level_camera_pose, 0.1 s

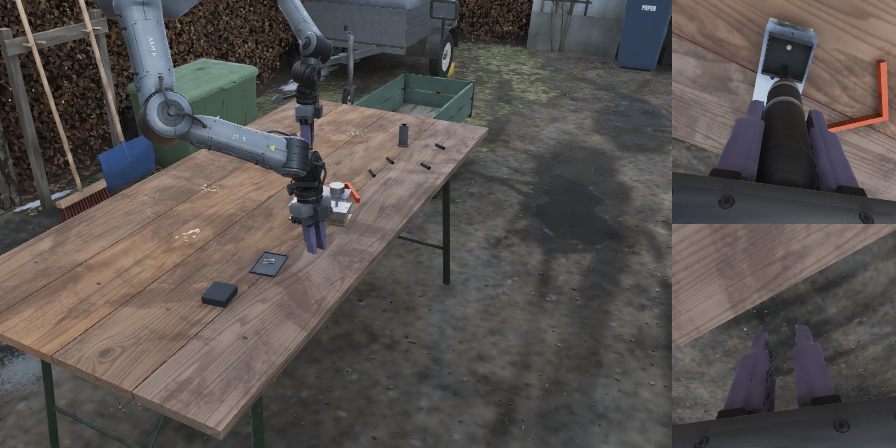R -45 793 1325, 12 98 -13, 72 0 69, 20. L -85 708 1821, 0 100 0, 19 0 98, 33. Base. Camera 975, 0 48 88, 100 0 0
R489698581512598487572500569020 L479677705500600500519500598033 B500500500

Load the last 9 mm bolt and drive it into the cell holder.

L479677705500600500519500598000
